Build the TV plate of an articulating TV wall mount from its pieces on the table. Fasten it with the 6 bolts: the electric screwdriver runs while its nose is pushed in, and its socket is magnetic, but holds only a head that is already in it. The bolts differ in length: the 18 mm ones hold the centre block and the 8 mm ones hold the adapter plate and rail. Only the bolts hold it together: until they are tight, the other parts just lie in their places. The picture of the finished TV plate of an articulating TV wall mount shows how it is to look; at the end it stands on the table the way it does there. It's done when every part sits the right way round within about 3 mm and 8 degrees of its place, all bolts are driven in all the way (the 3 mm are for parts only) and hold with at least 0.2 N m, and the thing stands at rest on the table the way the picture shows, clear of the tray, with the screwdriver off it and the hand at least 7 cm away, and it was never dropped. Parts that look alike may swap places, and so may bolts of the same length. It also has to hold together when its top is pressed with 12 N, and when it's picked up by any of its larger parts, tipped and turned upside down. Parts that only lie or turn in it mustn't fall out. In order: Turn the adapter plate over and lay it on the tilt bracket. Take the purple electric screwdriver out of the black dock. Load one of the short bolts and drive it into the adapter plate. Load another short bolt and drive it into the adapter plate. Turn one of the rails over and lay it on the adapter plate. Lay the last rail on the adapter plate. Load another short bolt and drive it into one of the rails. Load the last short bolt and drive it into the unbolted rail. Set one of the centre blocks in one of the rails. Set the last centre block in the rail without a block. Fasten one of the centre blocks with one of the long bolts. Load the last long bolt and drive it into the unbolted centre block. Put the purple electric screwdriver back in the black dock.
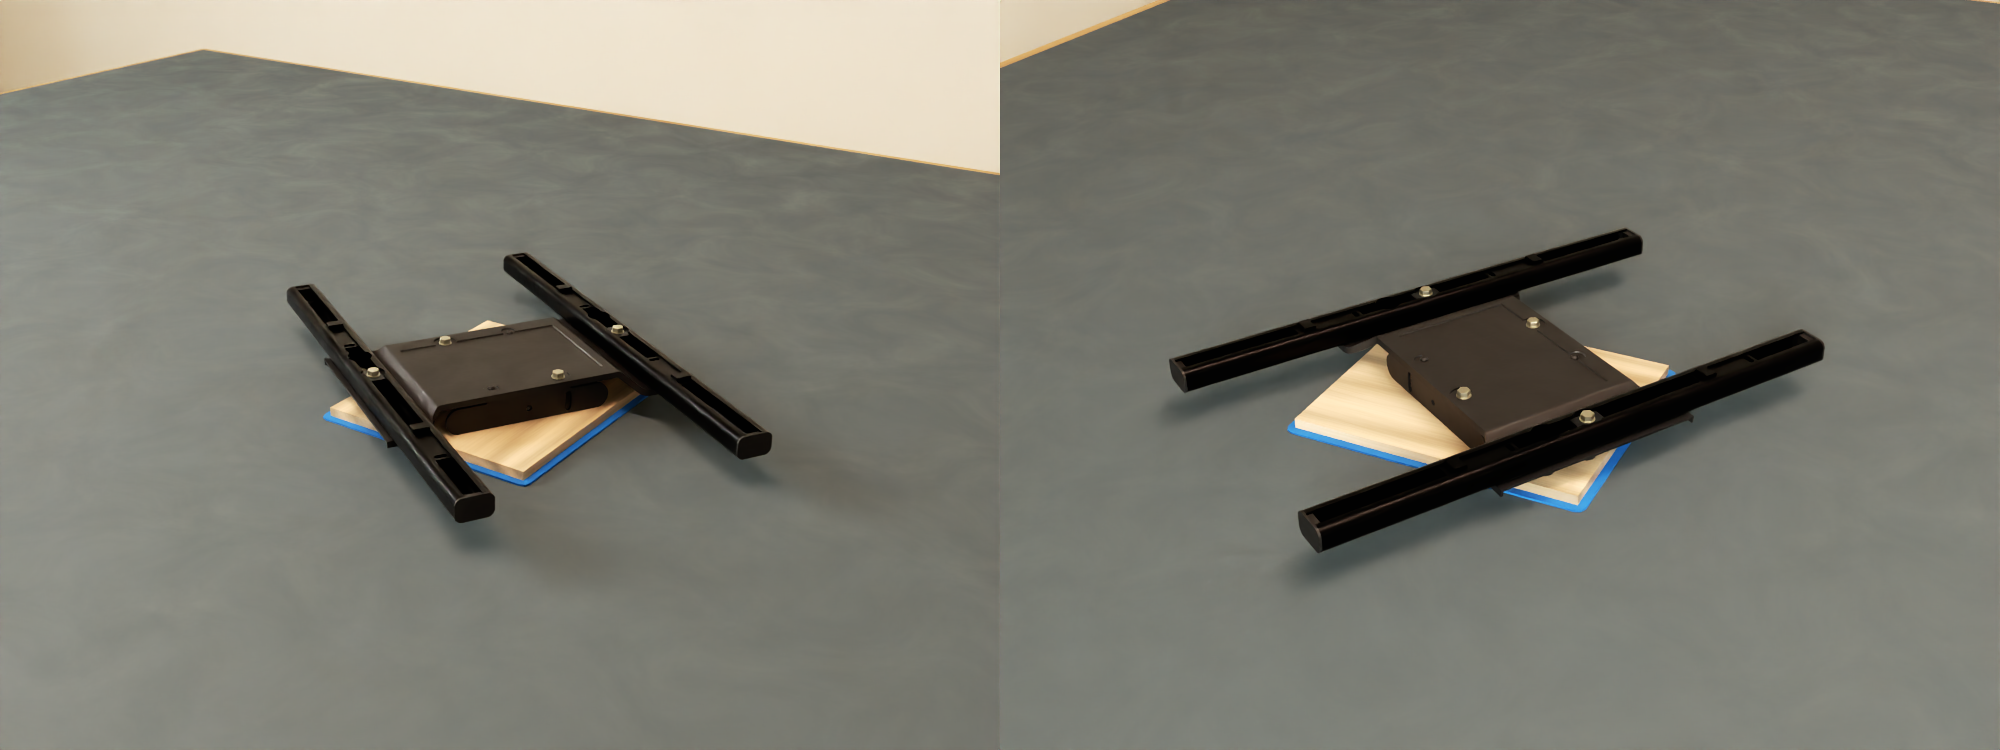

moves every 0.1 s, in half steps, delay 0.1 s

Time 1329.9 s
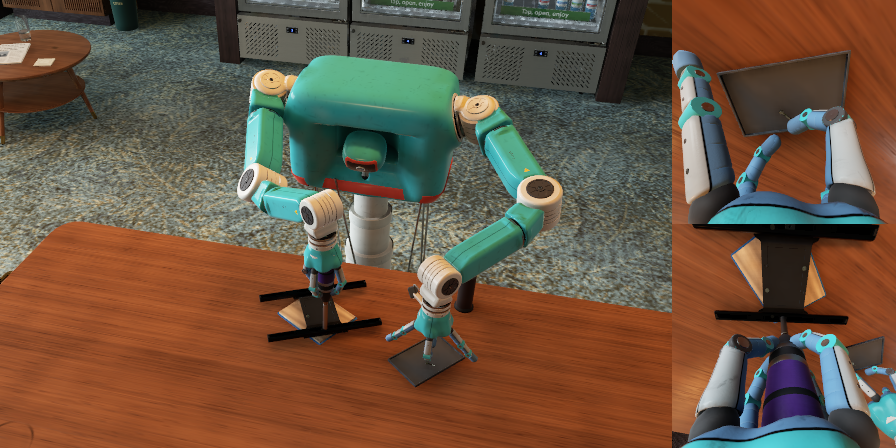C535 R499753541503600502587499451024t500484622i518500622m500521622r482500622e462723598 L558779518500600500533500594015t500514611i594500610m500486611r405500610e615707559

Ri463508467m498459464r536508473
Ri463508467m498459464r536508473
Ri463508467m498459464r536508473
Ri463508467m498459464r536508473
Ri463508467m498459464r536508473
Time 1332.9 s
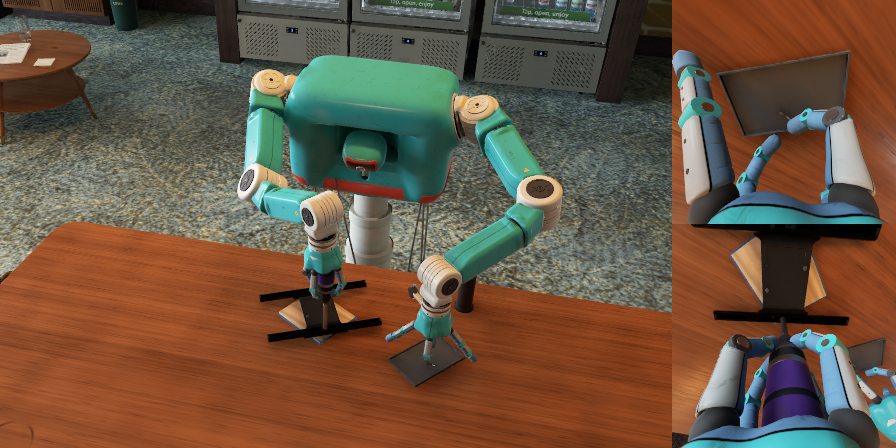C535 R499753541502600501587499451024t500484622i518500622m500521622r482500622e462723598 L558780518500600500533500594015t500514611i594500610m500486611r405500610e615708559

Ri464508467m498459464r536508473
Ri464508467m498459464r536508473
Ri464508467m498459464r536508473
Ri464508467m498459464r536508473
Ri464508467m498459464r536508473
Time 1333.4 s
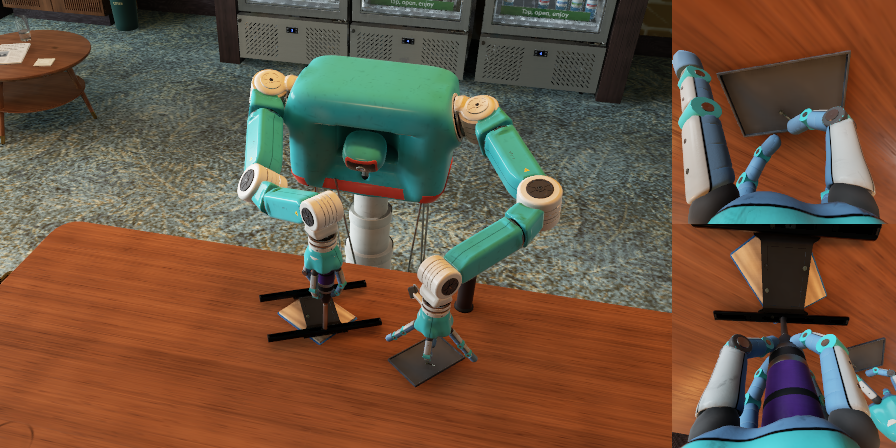C535 R499753541502600501587499451024t500484622i518500622m500521622r482500622e462723598 L558779518500600500533500594015t500514611i594500610m500486611r405500610e615708559

Ri464508467m498459464r536508473
Ri464508467m498459464r536508473
Ri464508467m498459464r536508473
Ri464508467m498459464r536508473
Ri464508467m498459464r536508473
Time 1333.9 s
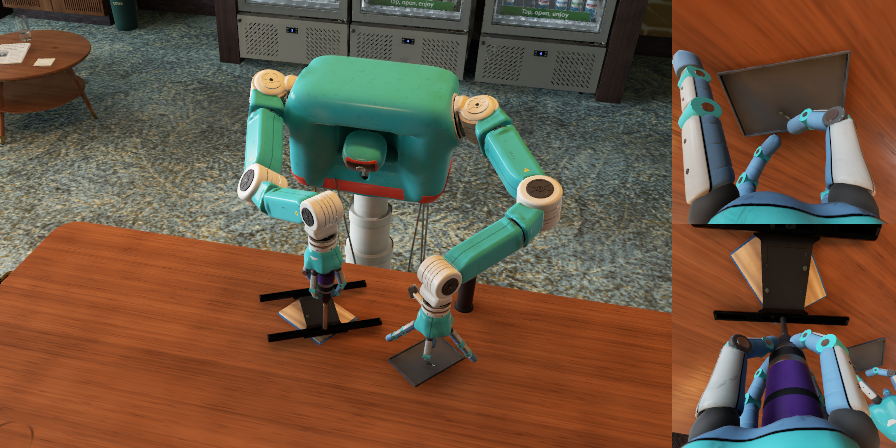C535 R499753541502600501587499451024t500484622i518500622m500521622r482500622e462723598 L558779518500600500533500594015t500514611i594500610m500486611r405500610e615708559

Ri464508467m498459464r536508473
Ri464508467m498459464r536508473
Ri464508467m498459464r536508473
Ri464508467m498459464r536508473
Ri464508467m498459464r536508473
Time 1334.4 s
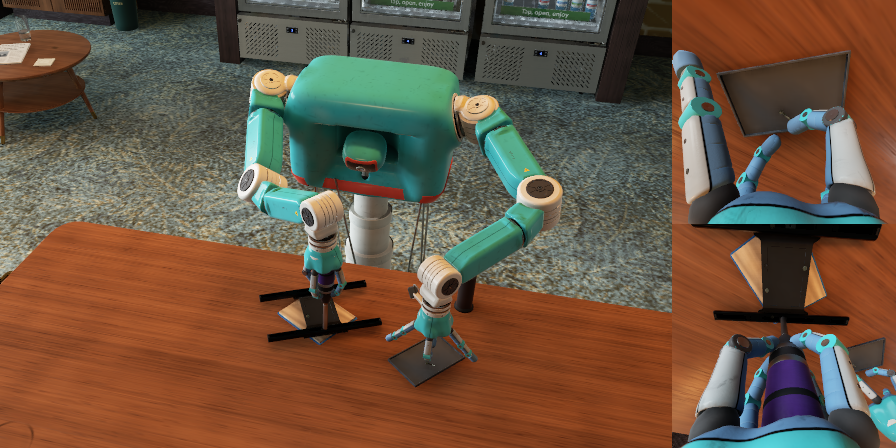C535 R499753541502600501587499451024t500484622i518500622m500521622r482500622e462723598 L558779518500600500533500594015t500514611i594500610m500486611r405500610e615708559

Ri464508467m498459464r536508473
Ri464508467m498459464r536508473
Ri464508467m498459464r536508473
Ri464508467m498459464r536508473
Ri464508467m498459464r536508473
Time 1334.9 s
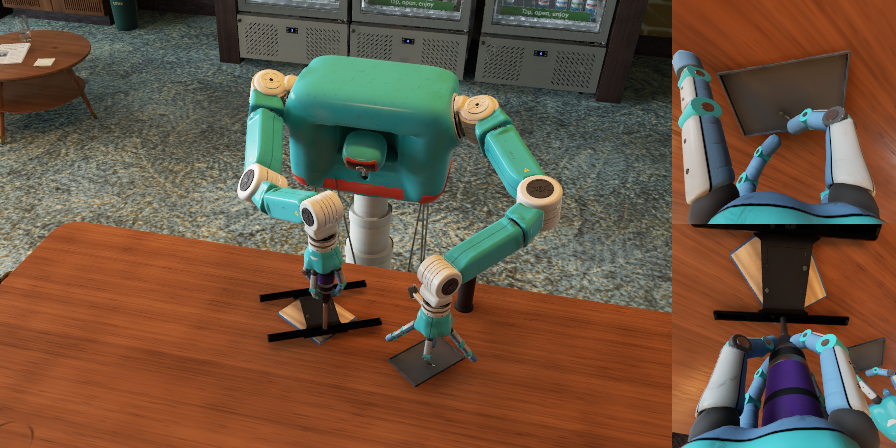C535 R499753541502600501587499451024t500484622i518500622m500521622r482500622e462723598 L558779518500600500533500594015t500514611i594500610m500486611r405500610e615707559

Ri464508467m498459464r536508473
Ri464508467m498459464r536508473
Ri464508467m498459464r536508473
Ri464508467m498459464r536508473
Ri464508467m498459464r536508473
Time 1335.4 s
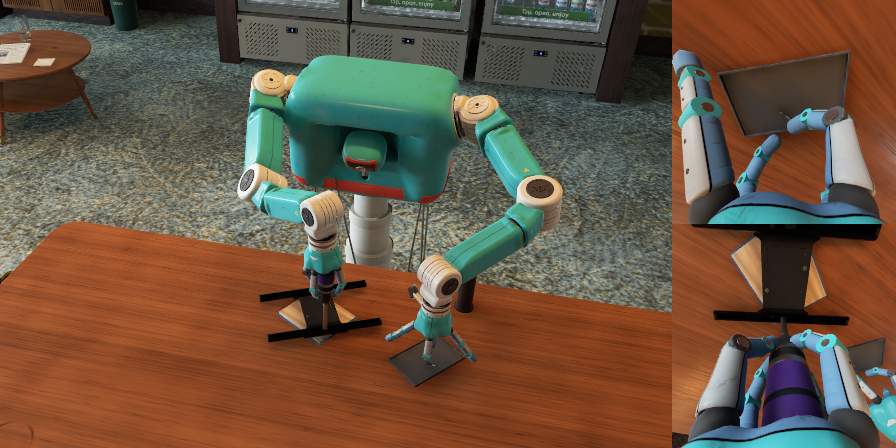C535 R499753541502600501587499451024t500484622i518500622m500521622r482500622e462723598 L558779518500600500533500594015t500514611i594500610m500486611r405500610e615708559

Ri464508467m498459464r536508473
Ri464508467m498459464r536508473
Ri464508467m498459464r536508473
Ri464508467m498459464r536508473
Ri464508467m498459464r536508473
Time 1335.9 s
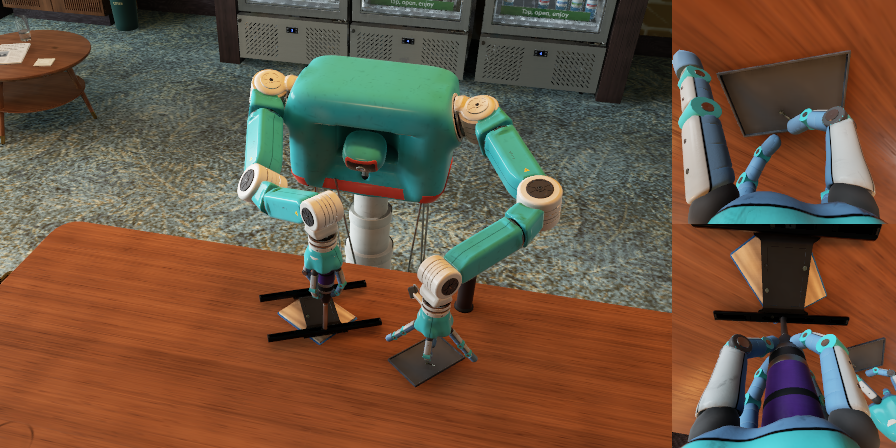C535 R499753541502600501587499451024t500484622i518500622m500521622r482500622e462723598 L558779518500600500533500594015t500514611i594500610m500486611r405500610e615707559

Ri464508467m498459464r536508473
Ri464508467m498459464r536508473
Ri464508467m498459464r536508473
Ri464508467m498459464r536508473
Ri464508467m498459464r536508473
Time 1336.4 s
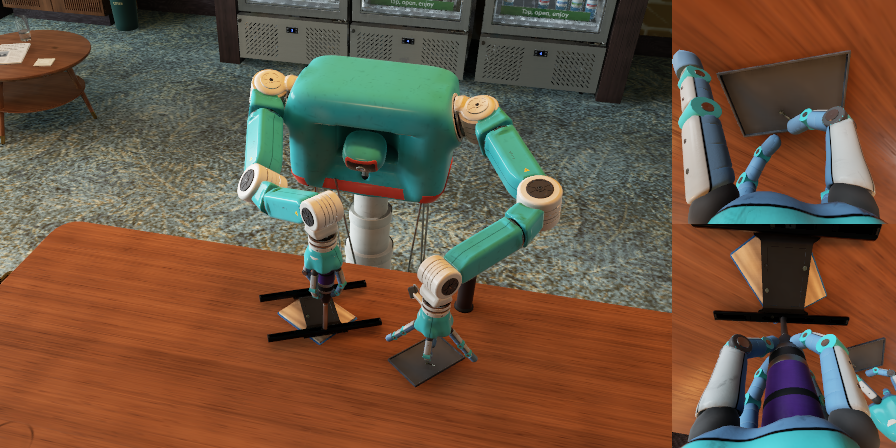C535 R499753541502600501587499451024t500484622i518500622m500521622r482500622e462723598 L558779518500600500533500594015t500514611i594500610m500486611r405500610e615707559

Ri464508467m498459464r536508473
Ri464508467m498459464r536508473
Ri464508467m498459464r536508473
Ri464508467m498459464r536508473
Ri464508467m498459464r536508473
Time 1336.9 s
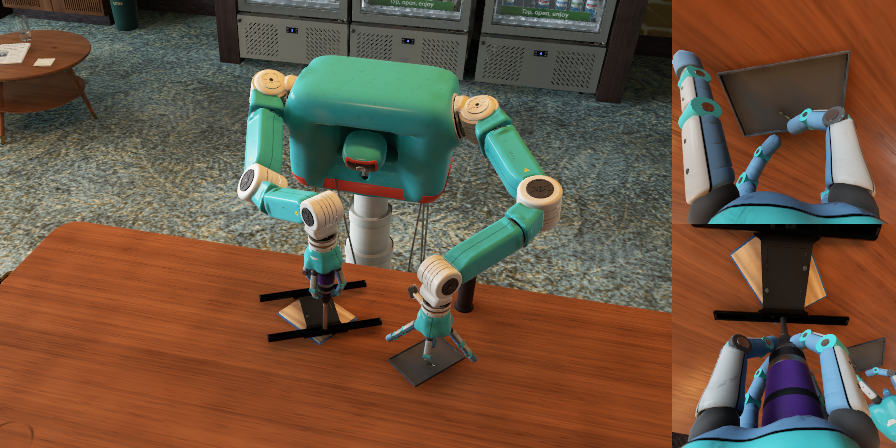C535 R499753541502600501587499451024t500484622i518500622m500521622r482500622e462723598 L558779518500600500533500594015t500514611i594500610m500486611r405500610e615707559

Ri464508467m498459464r536508473
Ri464508467m498459464r536508473
Ri464508467m498459464r536508472
Ri464508467m498459464r536508472
Ri464508468m498459464r536508473
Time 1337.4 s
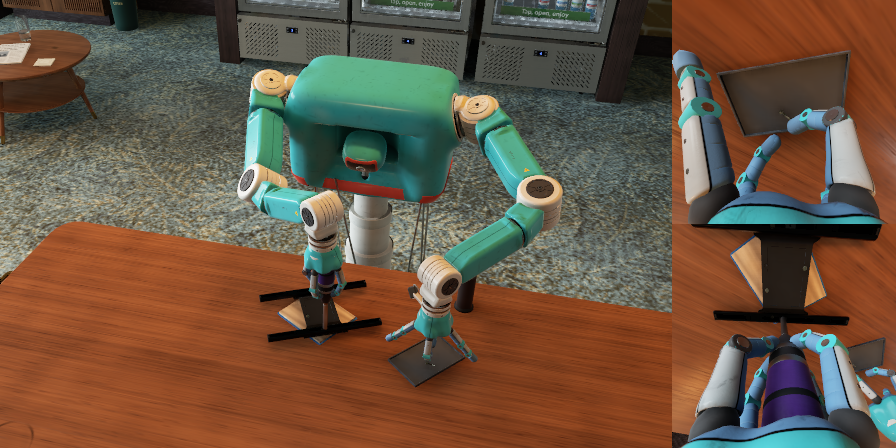C535 R499753541502600501587499451024t500484622i518500622m500521622r482500622e462723598 L558779518500600500533500594015t500514611i594500610m500486611r405500610e615707559

Ri464508467m498459464r536508473
Ri464508468m498459464r536508473
Ri464508468m498459464r536508473
Ri464508468m498459464r536508473
Ri464508468m498459464r536508473
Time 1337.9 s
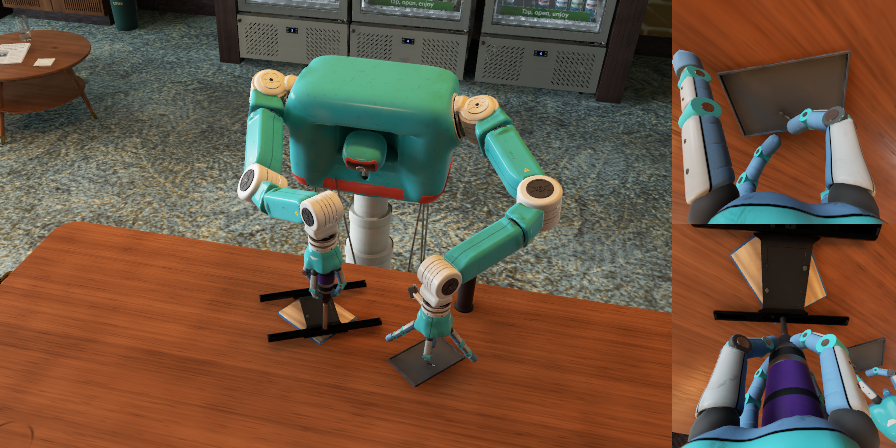C535 R499753541502600501587499451024t500484622i518500622m500521622r482500622e462723598 L558779518500600500533500594015t500514611i594500610m500486611r405500610e615707559

Ri464508468m498459464r536508473
Ri464508468m498459464r536508473
R500502502500496500500i464508468m498459464r536508473
R500498502500490500500i464508468m498459464r536508473
R500494502500488502500i464508468m498459464r536508473
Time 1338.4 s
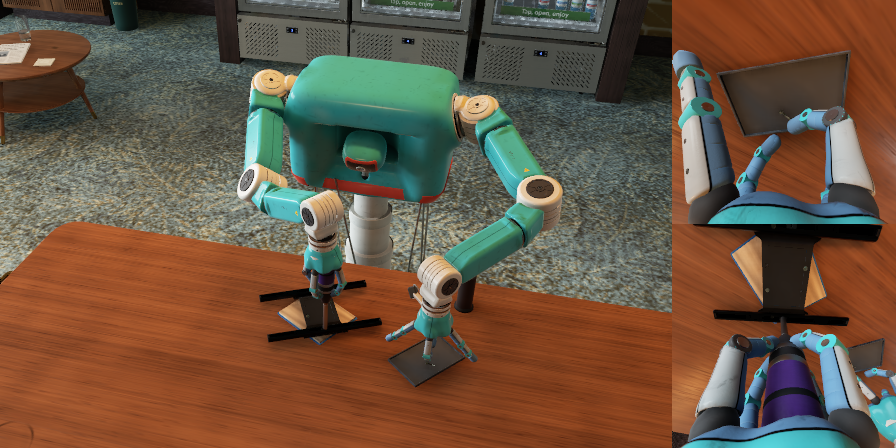C535 R499753541502600501588499453024t500484622i518500622m500521622r482500622e462723598 L558780518500600500533500594015t500514611i594500610m500486611r405500610e615708559

R500494502500492500500i464508467m498459463r536508472
R499494502i464508467m498459463r536508472e491492498
R499494502i464508467m498459463r536508472
R500492502i464508467m498459463r536508472e491488496
R500490502i464508467m498459463r536508472
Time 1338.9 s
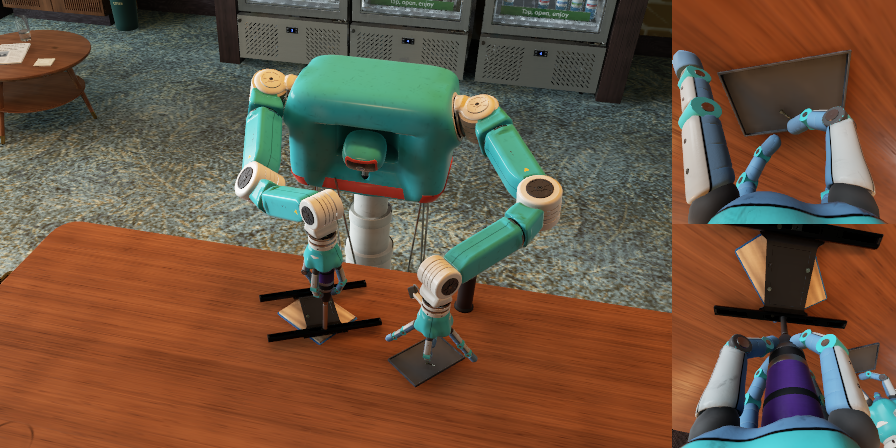C535 R499753541502600502590499457024t500484622i518500622m500521622r482500622e461721598 L558779518500600500533500594015t500514611i594500610m500486611r405500610e615707559

Ri464508467m498459463r536508472e493488496
R500488502i464508467m498459463r536508472
R500486502i464508467m498459463r536508472
Ri464508467m498459463r536508472
Ri464508467m498459463r536508472
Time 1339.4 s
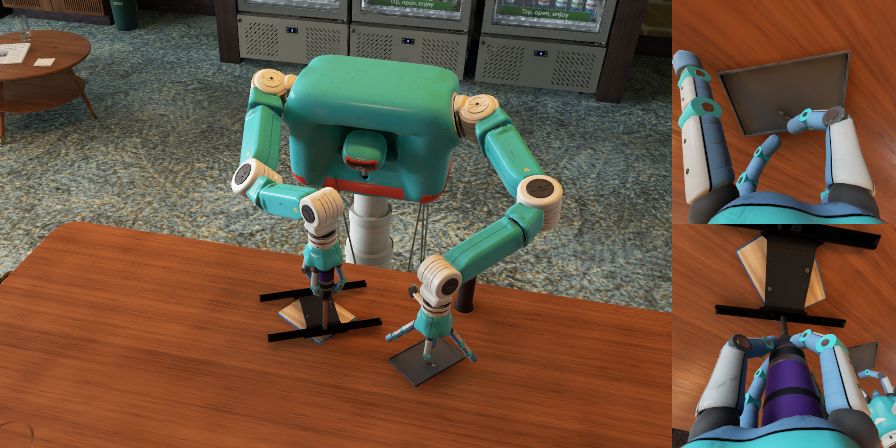C535 R499751541502600501590499457024t500484622i518500622m500521622r482500622e459719597 L558779518500600500533500594015t500514611i594500610m500486611r405500610e615707559

Ri464508467m498459463r536508472
Ri464508467m498459463r536508472
Ri464508467m498459463r536508472
Ri464508467m498459463r536508472
Ri464508467m498459463r536508472
Ri464508467m498459463r536508472
Ri464508467m498459463r536508472
Ri464508467m498459463r536508472
Ri464508467m498459463r536508472
Ri464508467m498459463r536508472
Ri464508467m498459463r536508472
Ri464508467m498459463r536508472
Ri464508467m498459463r536508472
Ri464508467m498459463r536508472
Ri464508467m498459463r536508472
Ri464508467m498459463r536508472
Ri464508467m498459463r536508472
Ri464508467m498459463r536508472
Ri464508467m498459463r536508472
Ri464508467m498459463r536508472
Ri464508467m498459463r536508472
Ri464508467m498459463r536508472
Ri464508467m498459463r536508472
Ri464508467m498459463r536508472
Ri464508467m498459463r536508472
Ri464508467m498459463r536508472
Ri464508467m498459463r536508472
Ri464508467m498459463r536508472
Ri464508467m498459463r536508472
Ri464508467m498459463r536508472
Ri464508467m498459463r536508472
Ri464508467m498459463r536508472
Ri464508467m498459463r536508472
Ri464508467m498459463r536508472
Ri464508467m498459463r536508472
Ri464508467m498459463r536508472
Ri464508467m498459463r536508472
Ri464508467m498459463r536508472
Ri464508467m498459463r536508472
Ri464508467m498459463r536508472
Ri464508467m498459463r536508472
Ri464508467m498459463r536508472
Ri464508467m498459463r536508472
Ri464508467m498459463r536508472
Ri464508467m498459463r536508472
Ri464508467m498459463r536508472
Ri464508467m498459463r536508472
Ri464508467m498459463r536508472
Ri464508467m498459463r536508472
Ri464508467m498459463r536508472
Ri464508467m498459463r536508472
Ri464508467m498459463r536508472
Ri464508467m498459463r536508472
Rt499521487i464508467m498459463r536508472
Rt499521487i464508467m498459463r536508472
Rt499521487i464508467m498459463r536508472
Rt499521487i464508468m498459464r536508473
Rt499521487i464508468m498459464r536508473
Rt499521487i464508468m498459463r536508472
Rt499521487i464508468m498459463r536508472 L500506502t500499499i502500498m500503498r499500499
Rt499521487i464508467m498459463r536508472 L500526502500496500500t500496497i500500499m500507495r501500500
Rt499521487i464508467m498459463r536508472 L500538502t500492495i498500502m500512492r503500502
Rt499521487i464508468m498459463r536508472 L500536500t500492495i495500504m500512492r505500504
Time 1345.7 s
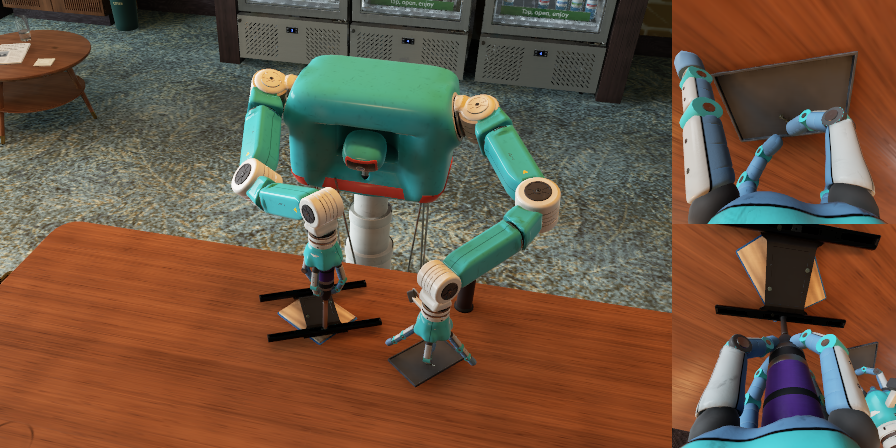C535 R499751541502600502590499457024t500484622i518500622m500521622r482500622e459719597 L558784518500600500531500595008t500512609i593500611m500490609r407500612e614709559

Rt499521487i464508468m498459463r536508472 L500526502t500502503i502500498m500496504r498500498
Rt499521487i464508468m498459463r536508472 Li504500497r495500496
Rt499521487i464508468m498459463r536508472 L500500502i506500495
Rt499521487i464508468m498459463r536508472 Lm500496502
Rt499521487i464508468m498459463r536508472 Lr497500497
